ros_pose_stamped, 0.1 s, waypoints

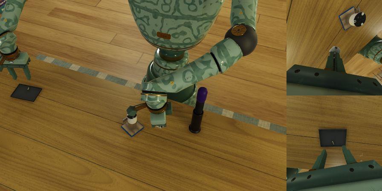R 452 -532 83, 0 0 -100, 33 -95 0, 50. L 490 111 128, -23 6 -97, -92 -36 19, 6. Base. Camera 1075 285 989, -60 -25 -76, -37 93 -1
right_pose: {position: {x: 0.4522, y: -0.5323, z: 0.0833}, orientation: {x: 0.986, y: 0.165, z: 0.000, w: 0.000}}
right_gripper: {position: 0.0498}
left_pose: {position: {x: 0.4896, y: 0.1108, z: 0.1276}, orientation: {x: 0.816, y: -0.566, z: -0.112, w: 0.039}}
left_gripper: {position: 0.0063}
base: {forward: 0.0000, left: 0.0000, turn_left: 0.000}

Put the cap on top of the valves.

right_pose: {position: {x: 0.4520, y: -0.5317, z: 0.0827}, orientation: {x: 0.986, y: 0.165, z: -0.006, w: -0.004}}
left_pose: {position: {x: 0.4871, y: 0.1029, z: 0.1317}, orientation: {x: 0.770, y: -0.628, z: -0.105, w: 0.040}}
left_gripper: {position: 0.0060}
base: {forward: 0.0001, left: -0.0003, turn_left: 0.000}
